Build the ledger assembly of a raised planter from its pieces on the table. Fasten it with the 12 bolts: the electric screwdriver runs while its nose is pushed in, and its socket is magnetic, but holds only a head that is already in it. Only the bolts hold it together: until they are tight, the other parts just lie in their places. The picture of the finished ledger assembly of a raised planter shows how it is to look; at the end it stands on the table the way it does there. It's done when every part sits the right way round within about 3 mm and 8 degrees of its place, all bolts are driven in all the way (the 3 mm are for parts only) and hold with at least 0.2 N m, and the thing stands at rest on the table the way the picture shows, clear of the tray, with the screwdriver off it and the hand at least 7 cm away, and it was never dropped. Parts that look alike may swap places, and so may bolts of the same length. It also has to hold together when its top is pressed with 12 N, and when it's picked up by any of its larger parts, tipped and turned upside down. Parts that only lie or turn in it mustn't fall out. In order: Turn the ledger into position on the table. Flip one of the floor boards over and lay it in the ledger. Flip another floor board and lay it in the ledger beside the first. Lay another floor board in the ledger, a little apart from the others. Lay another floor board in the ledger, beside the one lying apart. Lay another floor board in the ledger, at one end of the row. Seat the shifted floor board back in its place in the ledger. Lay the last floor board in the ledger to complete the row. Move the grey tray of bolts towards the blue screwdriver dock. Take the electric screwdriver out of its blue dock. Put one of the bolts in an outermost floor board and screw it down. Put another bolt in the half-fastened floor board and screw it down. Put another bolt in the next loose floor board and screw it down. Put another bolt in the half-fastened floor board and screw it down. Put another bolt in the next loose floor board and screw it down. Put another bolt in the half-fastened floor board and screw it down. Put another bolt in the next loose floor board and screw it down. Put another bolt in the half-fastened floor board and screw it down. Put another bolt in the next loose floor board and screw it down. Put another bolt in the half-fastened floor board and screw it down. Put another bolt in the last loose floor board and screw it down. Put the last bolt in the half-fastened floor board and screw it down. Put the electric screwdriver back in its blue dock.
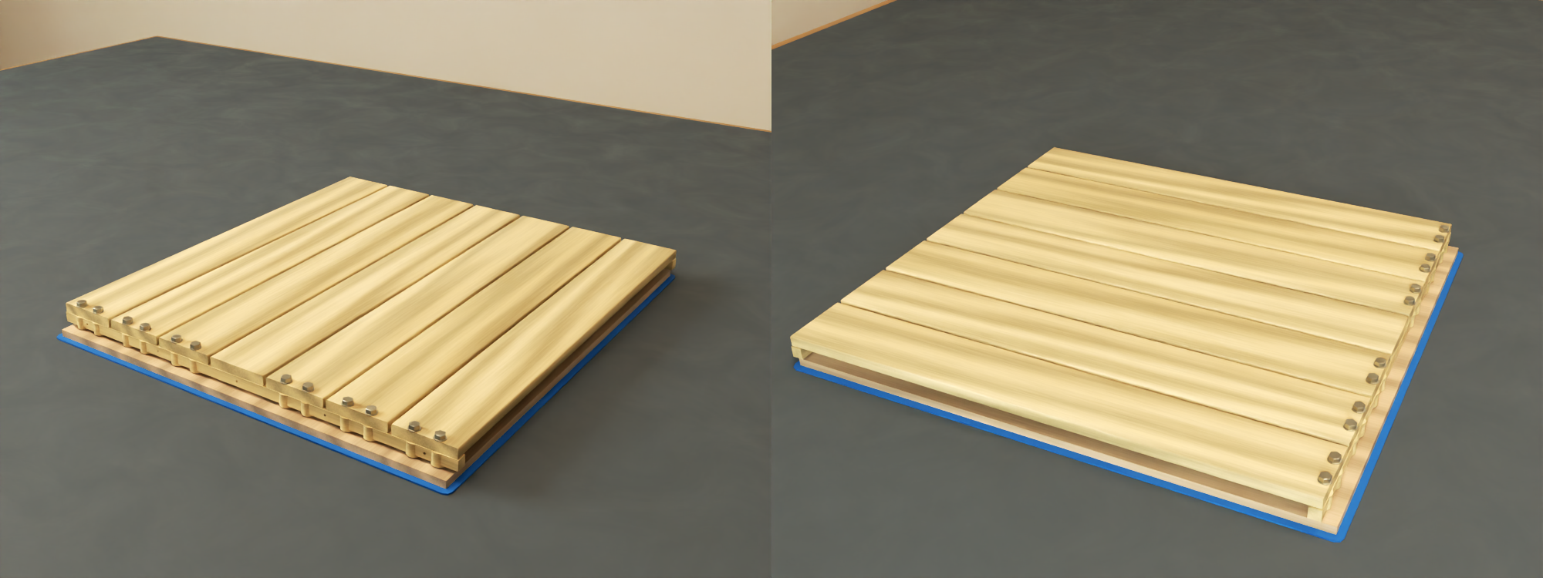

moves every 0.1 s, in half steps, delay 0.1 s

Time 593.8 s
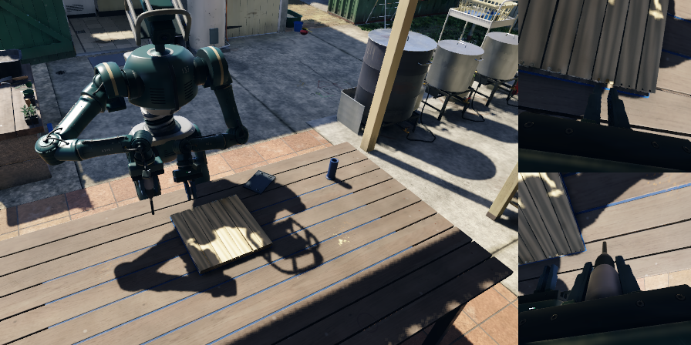C537 R420729514500600499413500450034e348687508 L449759543519588457414494450011e492729619

R586514559 L567490542529490536500
R585518558e595510495 L578498544534490540500e554484542
R582520558e590498496 L583502545536490541500
R571520549 L584506547537488540500
R560520541 L581508547538488538505
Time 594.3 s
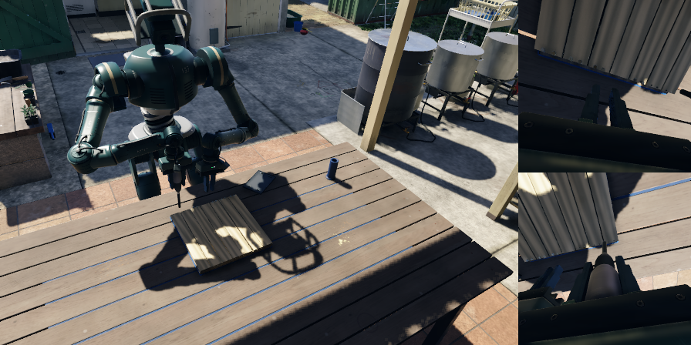C537 R442734529500600499413499450034e372691508 L468758554490598483423481439016e504725630

R543516532 L583512545539488537500
R527508521 L583512545541490535500e551464505
R513502509 L581514544542490534500e565446495
L584514544543490532500e566440485
L581516544545492531500e551442475
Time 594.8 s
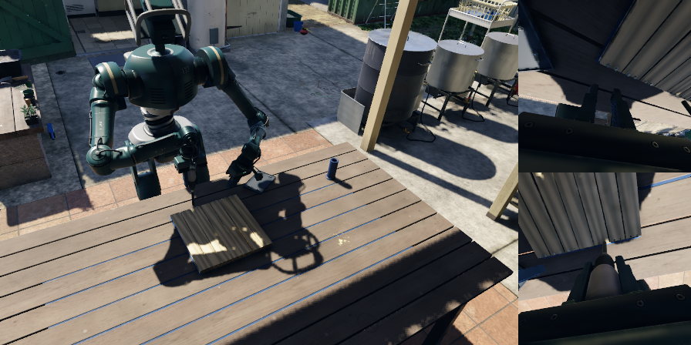C537 R450737535500600499413500450034e380693510 L488761565462592513435483426021e514717632

L580516543544492528503e538448462
L570516535540494524500e524456454
L560514528531494519496e512468452
L544510520524496513500
L528506514515498507500e498488469
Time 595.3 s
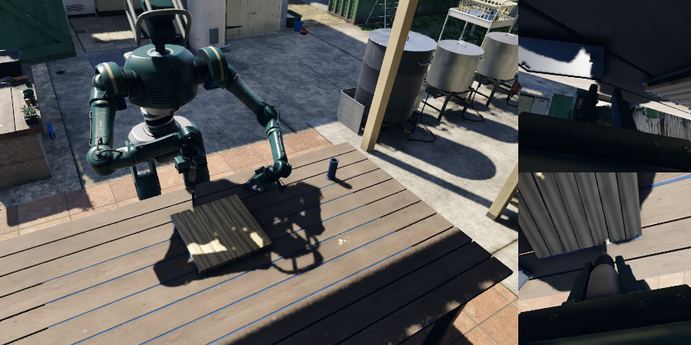C537 R450737535500600499413500450034e380693510 L507765574440570539442496418020e523705623

L510504506507500504500
hold
hold
hold
hold
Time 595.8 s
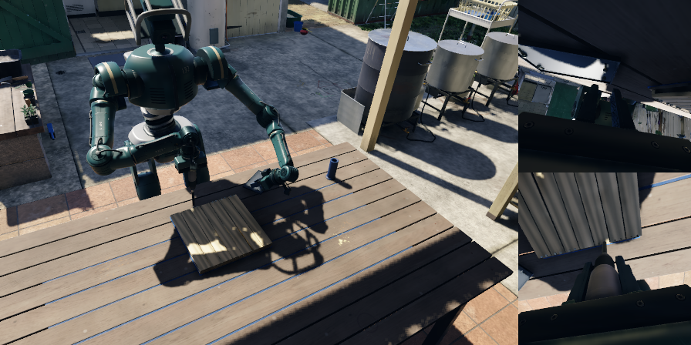C537 R450737535501600499413500450034e380693510 L511766576437565543443500418020e523704619

hold
hold
hold
hold
hold
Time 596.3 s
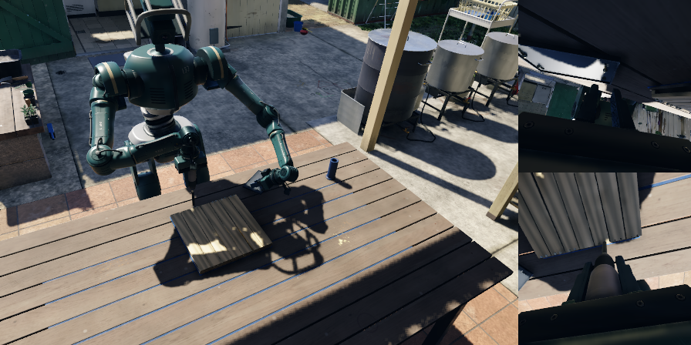C537 R450737535500600499413500450034e380693510 L511766576437565543443500418020e523704619

hold
hold
hold
hold
hold
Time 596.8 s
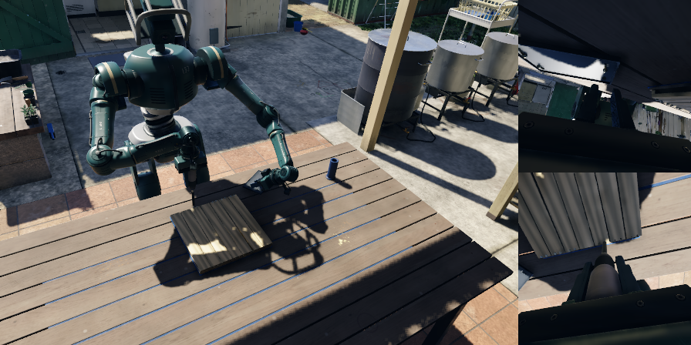C537 R450737535500600499413500450034e380693510 L511766576437565543443500418020e523704619

hold
hold
hold
hold
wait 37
L500500500500500500503
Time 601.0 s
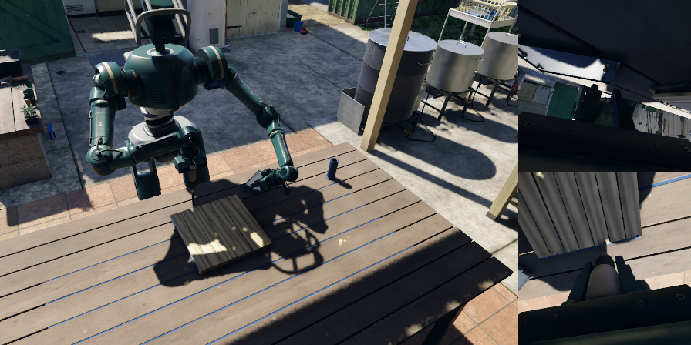C537 R450737535501600499413500450034e380693510 L511766576437565543443500418020e523704619

R499502502 L499502502499500502500
R499504504 L495504506496502502490
R498508506 L490508512493502505500
R498512506 L483512517488502508490
R499512504 L480516520488502508500
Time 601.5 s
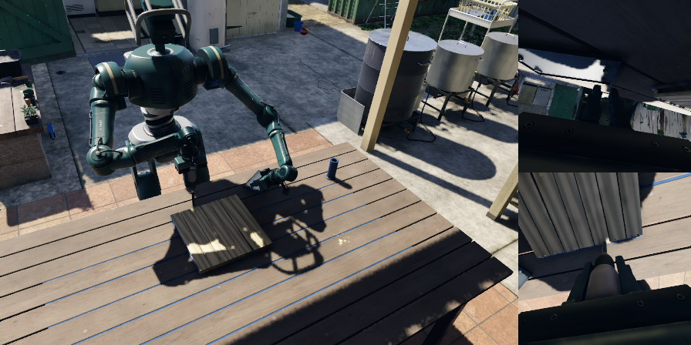C537 R450738536501600499413500450034e380694510 L509767578436565541443495418011e523704621

R499508502 L481516515491502508500
L488512511493502505500
L493510505
L497506503499500502500
hold
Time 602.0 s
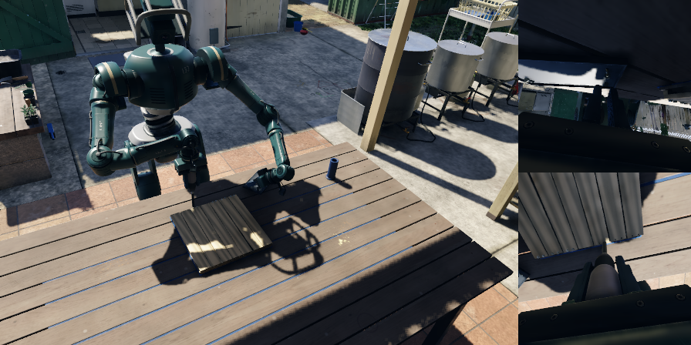C537 R450740536500600499413500450034e379695510 L506771581434565538442487420011e523707626

hold
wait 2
R500500500
R502506501
R502510501
R499512502
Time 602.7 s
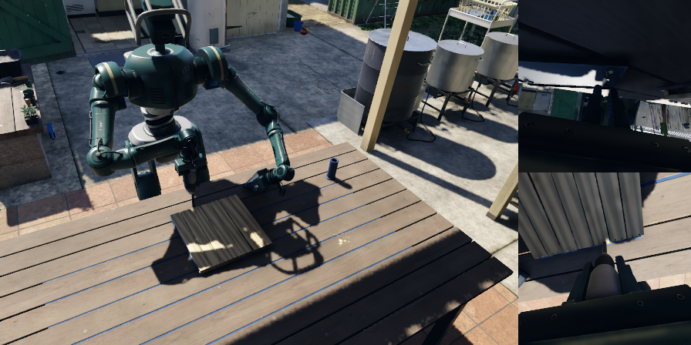C537 R450740536500600499413500450034e379695510 L506771581434564538442487420011e523707626

R499512502
hold
R500506500
hold
hold
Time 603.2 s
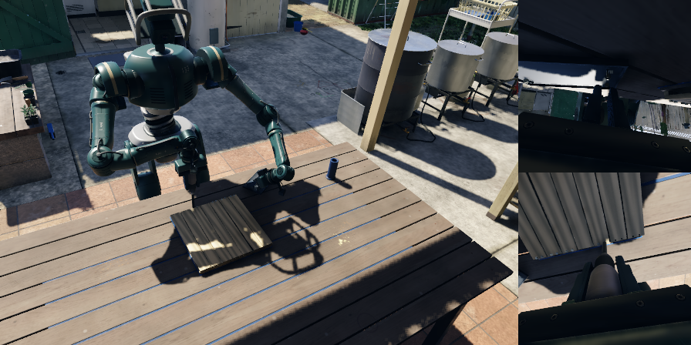C537 R450741536500600499413500450034e379696511 L506771581434565538442487420011e523707626

Re496512505
R500508500 L498502499
R500510500 L498504499
L498506499
L500506500
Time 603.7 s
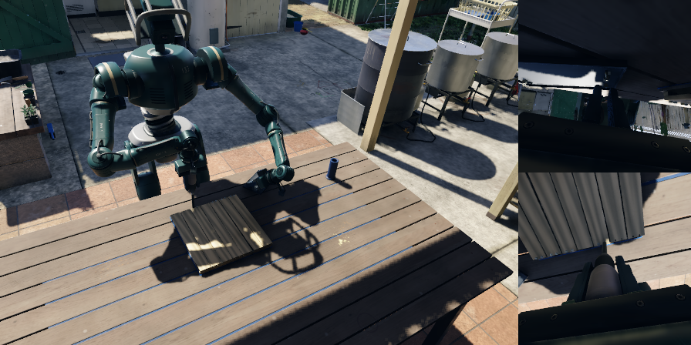C537 R450742536500600499413500450034e379697511 L505771581434565538442487420011e523707626

R500510500 L500506500
L500506500
L500500500
hold
hold
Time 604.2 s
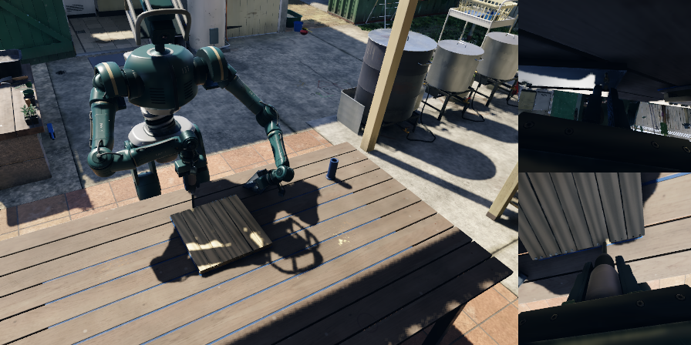C537 R450742536500600499413500450034e379697511 L505771581434564538442487420011e522707626

hold
hold
hold
hold
R500508500
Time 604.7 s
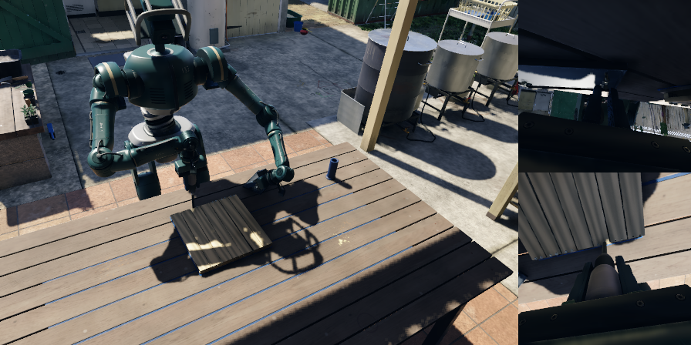C537 R450742536500600499413500450034e379697511 L505772581434565538442487420011e522707626

R500510500 L500500500500500500489
hold
hold
L501500498
R500510500
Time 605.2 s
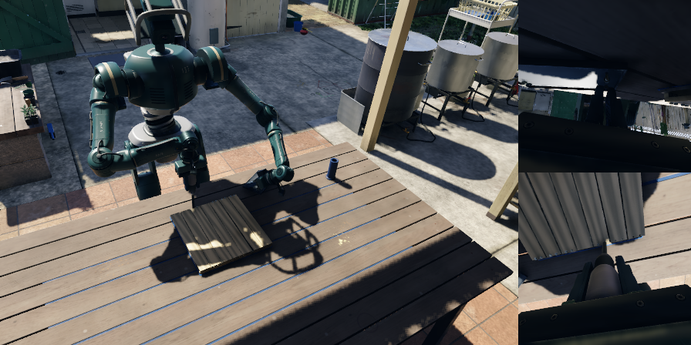C537 R450742536500600499413500450034e379697511 L505771581434565538442487420006e522707626

hold
hold
L500498500
R500510500 L500494500
L500484500
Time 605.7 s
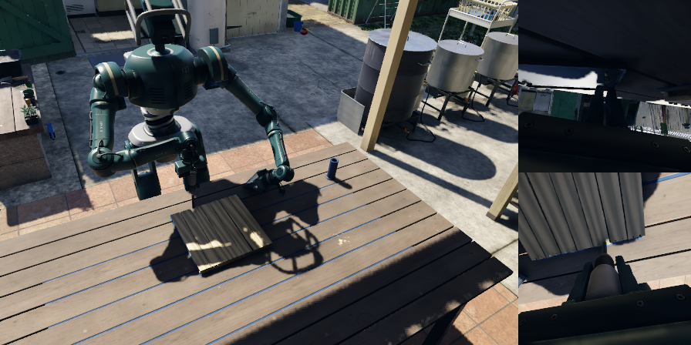C537 R450743536500600499413500450034e379697511 L505771581434565538442487420006e522707626

L498474499
L492464493494500495500
L484458488486502488500
R500510500 L468460482475502481500
L453466475463504473500
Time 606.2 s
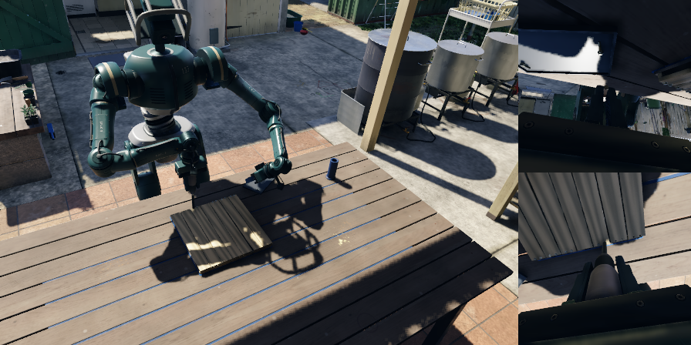C537 R450743536500600499413500450034e379697511 L503763579438571534440485421006e525705631

L437476466453506462500
L426484457446508453500
R500510500 L420492455442510447500
L423492454444512446500
L422494453446514443500
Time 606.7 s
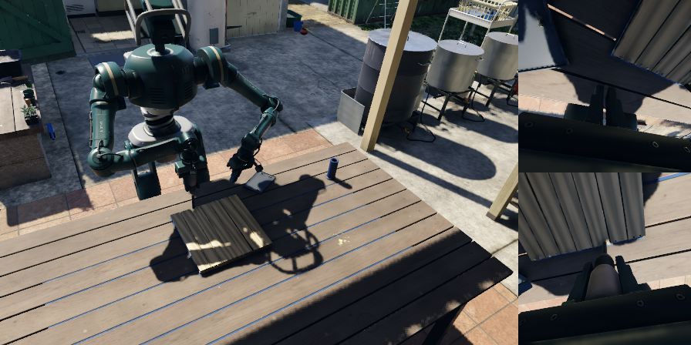C537 R450743536500600499413500450034e379697511 L485758569474597498427479435006e527703640

L426496451449514440500
R500510500501502498500 L432496454455512442500
L443496461461508450500
L457496470472506462500
L470498479481504473500
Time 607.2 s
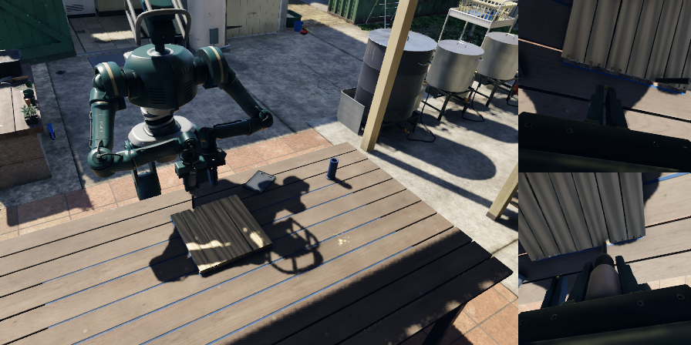C537 R450743536500600499413500450034e379698511 L466757558520589458414496449006e514716627

L484500488490502484500
hold
hold
hold
hold
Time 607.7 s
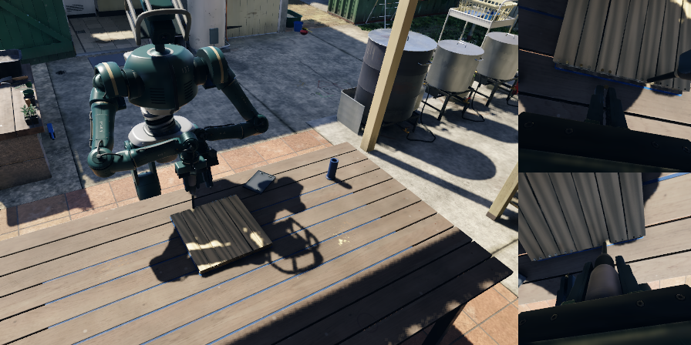C537 R450743536500600499413500450034e379698511 L464757557526585454413500450006e511718624

R500506500
R498498499
R494488498 L498500496
R484478488 L491500489
R469466478 L478502476e485502471
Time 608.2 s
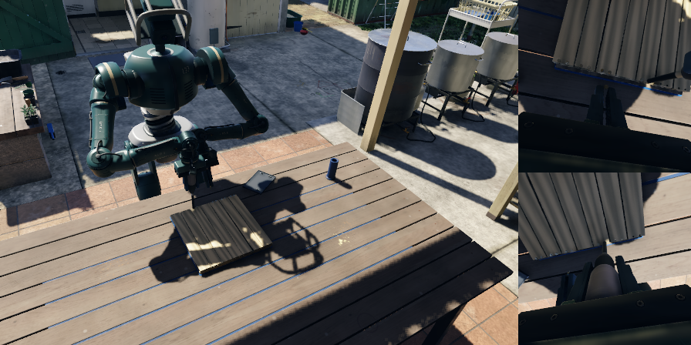C537 R449742536502600500413501450034e378697511 L464757556526585455413500450006e511718624

R454460468 L463504460
R442462460 L452510445
R431468451 L440518435
R425472446 L436522431
R424478444 L442522436e442504445
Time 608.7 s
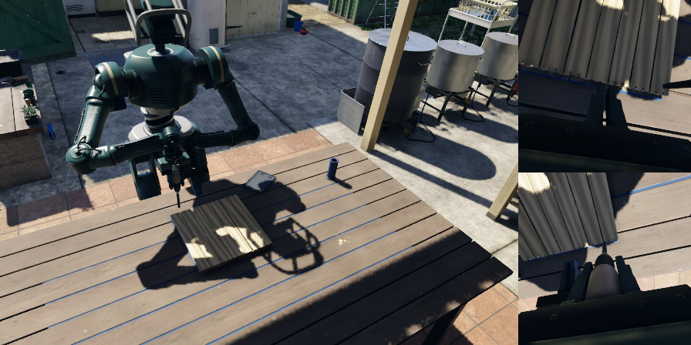C537 R435733525501600499413501450034e364692508 L452760544526585455413500450006e501721612

R422482443 L454520449
R424486444 L469516465
R422490446 L480510480
R424492444
R425496446 L497502497
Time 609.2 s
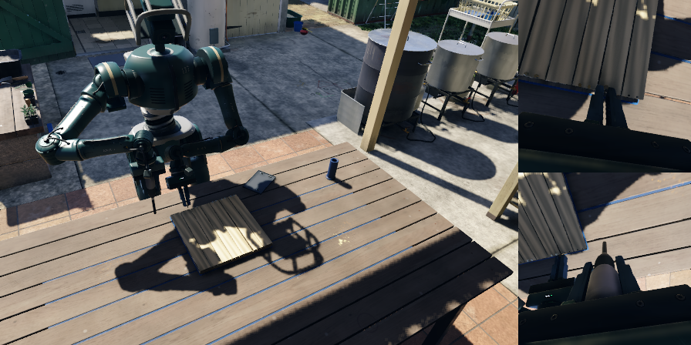C537 R413729509501600500413501450034e337683511 L443764533526585455413500450006e489722602

R437498453
R451500465
R466500475
R478500483
hold
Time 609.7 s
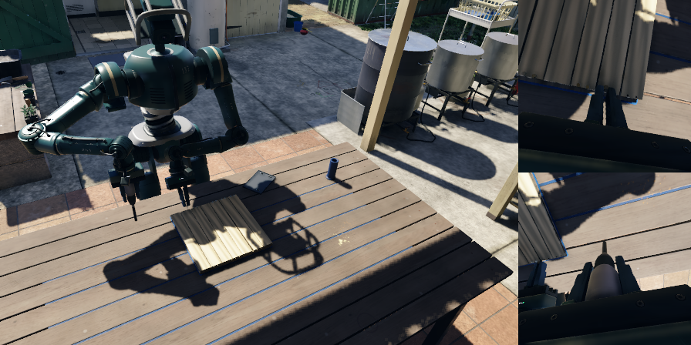C537 R401729501501600499413500450034e326678515 L443764533526585454413500450006e489722603

hold
hold
hold
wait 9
L499502502499502502500
L497508503497502503500
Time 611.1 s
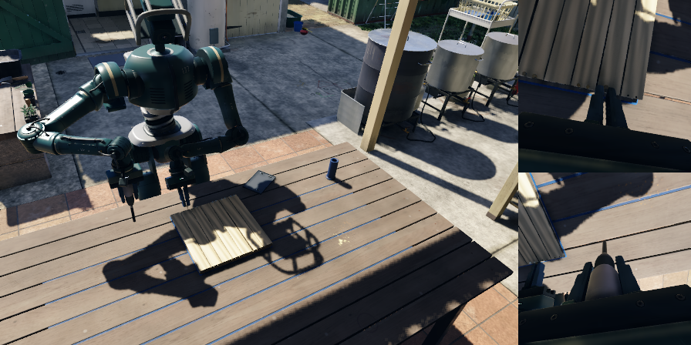C537 R401729500501600499413500450034e326678515 L443764533525585454413499451006e489722603

L499512504497500503500
L497512503496500505500
L497510503
hold
hold
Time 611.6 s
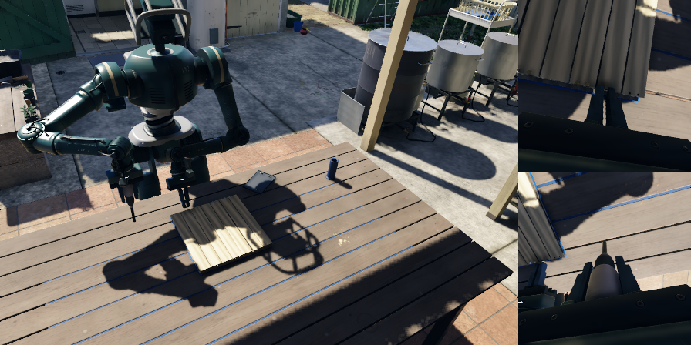C537 R401729500501600499413500450034e326678515 L442766534523585452413496451006e490723605

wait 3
L498502499
L498504499
L498506499
L500506500
L500506500
L500506500
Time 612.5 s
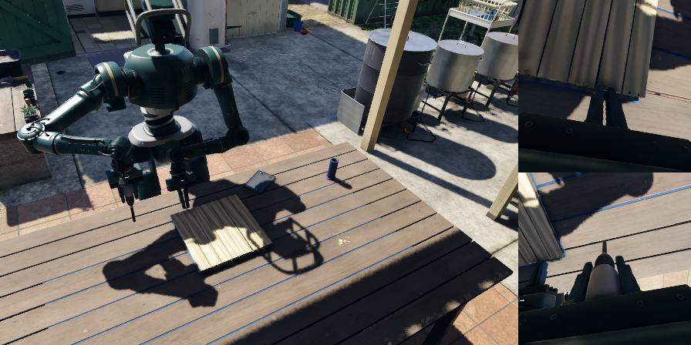C537 R401729500501600499413500450034e326678515 L442767534523585452413496451006e490723605

L500506500
L500504500
hold
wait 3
L502500501
hold
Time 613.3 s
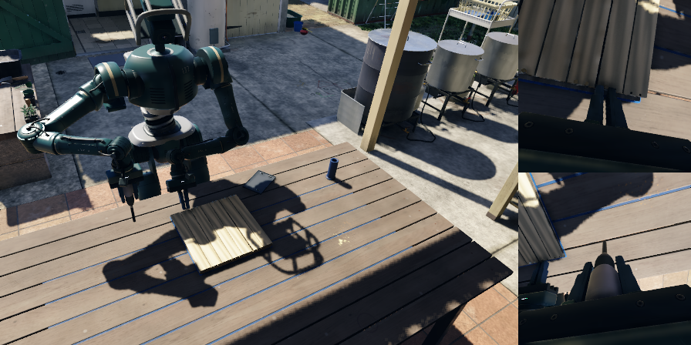C537 R401729500501600499413500450034e326678515 L442769534523585452413496451006e490723605

L502498501
hold
L502500501
hold
hold
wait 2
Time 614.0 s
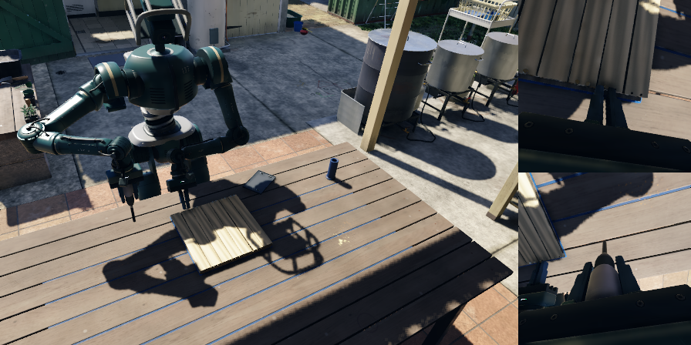C537 R401729500501600499413500450034e326678515 L443769534523585452413496451006e490723606

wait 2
L500502500
L500502500500500500514
L500502500500500500503
R505498504 L500500500500500500503
R515498510
R530496521 L499496502
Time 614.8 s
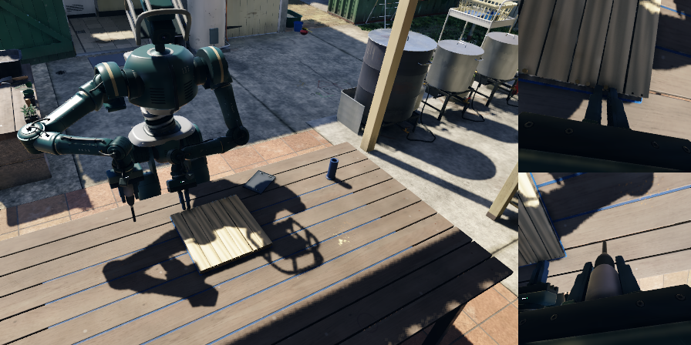C537 R402729501501600499413500450034e327679515 L443769534523585452413496451011e490723606

R546496532e541512480 L497492503
R563498544 L496484507
R578500554 L494472513
R585506561 L497462521501504496500e511492494
R585508561 L505458528505512488500
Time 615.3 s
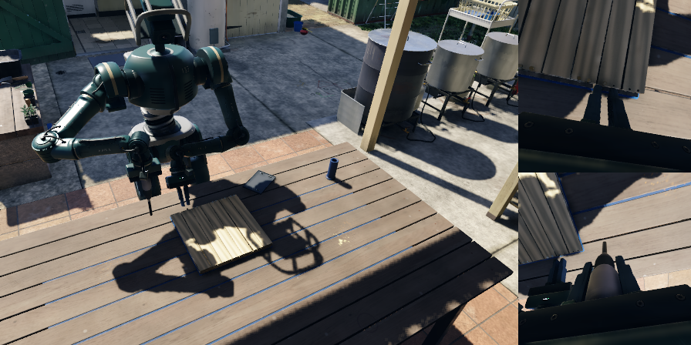C537 R416729511501600499413500450034e339683510 L441765536523585452413496451011e490723606

R584514562 L521462534510524479504
R584518559 L537470537515534471500
R579522555 L554480539520546462500
R568520546 L567490539524554454500
R552518537e559512506 L574498540528556450500e563448494
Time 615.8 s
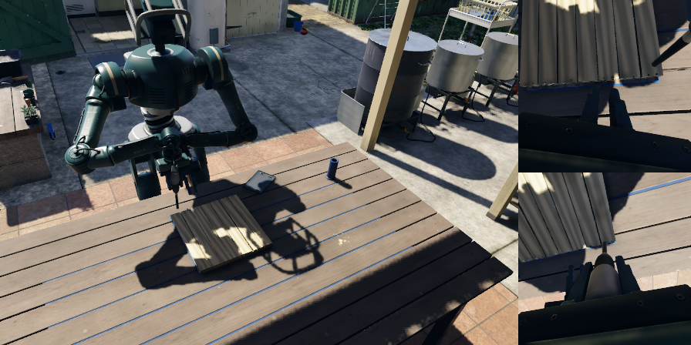C537 R439734528500600499413500450034e367693508 L452756546532583454405528486015e503715604

R536514526 L574500540530556450500
R519506514 L574502540535556451500
R508502507 L572504542536556452500
L575506542536556452505e548442499
L575508542538554453500
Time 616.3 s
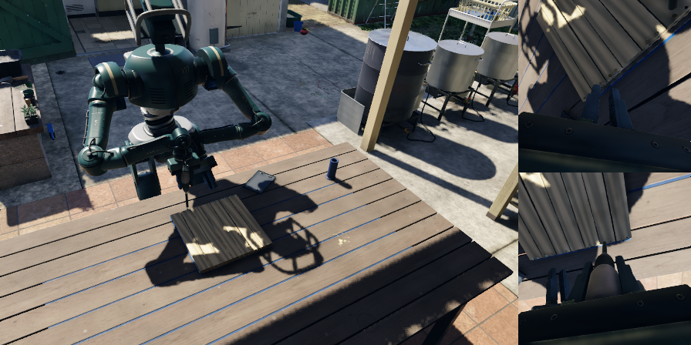C537 R444737531501600499413500450034e373694509 L471757557545579458434561543018e517701604

L575510542543554453500
L572512542545552454500
L575512542548552454500
L575516542549552455500e523450498
L577518540551550457500
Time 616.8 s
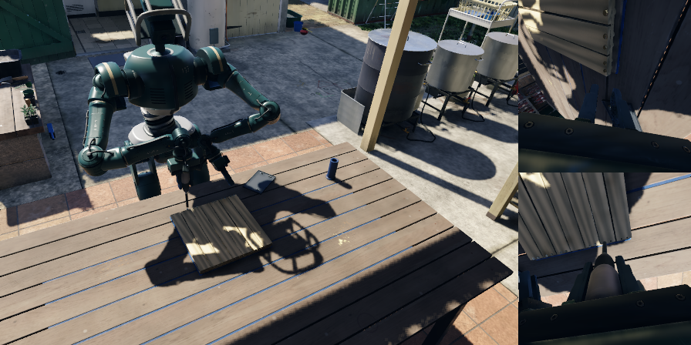C537 R444737531501600499413500450034e373694509 L489760567557573463485553583020e523691604

R500498500 L577520540552548458500e519474514
L569518539548544463500e522498535
L561516537544538467500e520508544
L544514528535528475500e514512539
L531510516524520481500e509512532
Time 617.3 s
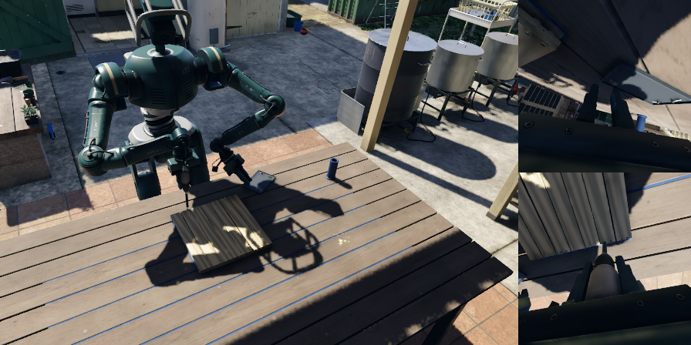C537 R445736531501600499413500450034e373694509 L507765577568567469532511594020e529685610

L518508510515512489500
hold
hold
hold
hold
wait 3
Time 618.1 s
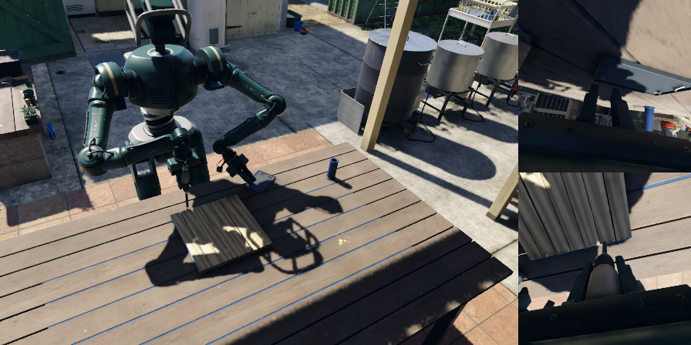C537 R444737531501600499413500450034e373694509 L510766578570565470540500592020e530687614

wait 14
R500500503 L503500500499500502503e502504513
R499504504 L505502497496502502500
R498508506 L512506492492502503493e508506531
R496512507499500502500 L519512487488504505500e510510543
R498512506 L522514487486504507491e512510547
R499508504 L520516489488504505500
